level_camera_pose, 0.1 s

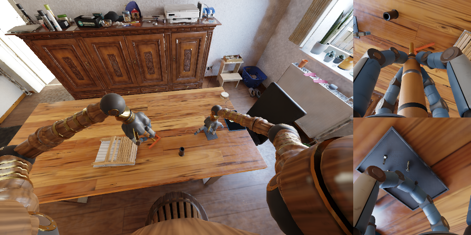R 297 973 603, 0 100 0, -27 0 96, 0, tips 0 -8 162, 135 0 167, 0 8 162, -133 0 168. L -163 598 346, 23 97 12, -35 20 -91, 23, tips 0 22 178, 23 -1 179, -1 -20 179, -20 -1 178. Base. Camera 988, 0 79 61, 100 0 0
R574743401500600500473500596000t500500500i500500500m500500500r500500500 L459650336523597512465520409023t500500500i500500500m500500500r500500500 B500500500

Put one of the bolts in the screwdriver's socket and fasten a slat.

R575739402500600500473500596000t500504497i494500504m500494496r508500505 L459649336523597512465520409009t497479487i468498479m501530481r530498480
